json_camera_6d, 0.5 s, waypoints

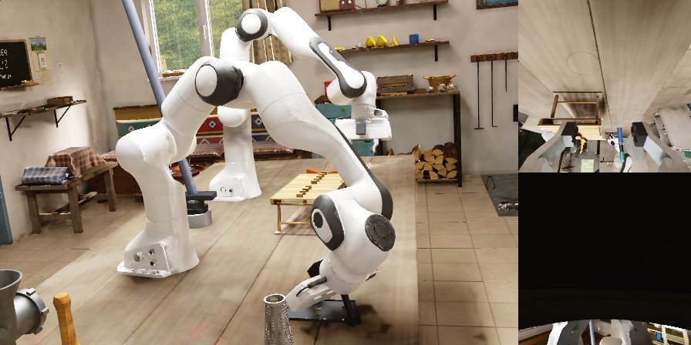R 124 276 1296, -35 60 72, -80 20 -56, 11. L 372 -84 2136, -6 98 -18, 93 -1 -36, 60. Camera 579, -9 -97 -22
{"right": {"position": [0.124, 0.276, 1.296], "rotation": [0.484, 0.776, -0.405, -0.801, 0.205, -0.563], "gripper": 0.011}, "left": {"position": [0.372, -0.084, 2.136], "rotation": [0.355, 0.193, 0.915, 0.933, -0.011, -0.360], "gripper": 0.060}}

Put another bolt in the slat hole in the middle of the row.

{"right": {"position": [0.124, 0.261, 1.295], "rotation": [0.495, 0.771, -0.401, -0.794, 0.214, -0.568], "gripper": 0.000}, "left": {"position": [0.372, -0.084, 2.136], "rotation": [0.355, 0.193, 0.915, 0.933, -0.011, -0.360], "gripper": 0.060}}
